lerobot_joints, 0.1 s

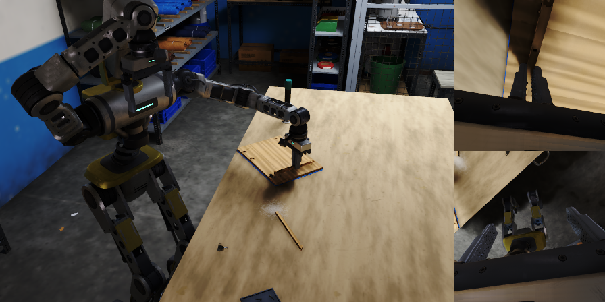R joints 137 30 -85 91 -46 116 -108, 320 -118 492, 0 -1 -100, 1 -100 1, 110. L joints 26 62 -25 87 65 -92 76, 416 458 39, 0 0 -100, -93 37 0, 9. Torso joints 377. Base. Camera 1101 -686 888, -58 63 -51, 75 66 -4
{"right_j1.pos": 136.8, "right_j2.pos": 30.4, "right_j3.pos": -84.6, "right_j4.pos": 90.6, "right_j5.pos": -45.6, "right_j6.pos": 115.5, "right_j7.pos": -107.8, "right_grip.pos": 100, "left_j1.pos": 25.7, "left_j2.pos": 62.3, "left_j3.pos": -25.0, "left_j4.pos": 86.5, "left_j5.pos": 65.3, "left_j6.pos": -92.0, "left_j7.pos": 76.3, "left_grip.pos": 9, "t1.pos": 376.7, "forward.pos": 0.0, "left.pos": 0.0, "turn_left.pos": 0.0}

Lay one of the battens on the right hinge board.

{"right_j1.pos": 136.8, "right_j2.pos": 30.4, "right_j3.pos": -84.6, "right_j4.pos": 90.6, "right_j5.pos": -45.6, "right_j6.pos": 115.5, "right_j7.pos": -107.8, "right_grip.pos": 100, "left_j1.pos": 26.2, "left_j2.pos": 61.5, "left_j3.pos": -25.5, "left_j4.pos": 85.0, "left_j5.pos": 64.4, "left_j6.pos": -91.3, "left_j7.pos": 75.5, "left_grip.pos": 5, "t1.pos": 376.7, "forward.pos": 0.0, "left.pos": 0.0, "turn_left.pos": 0.0}
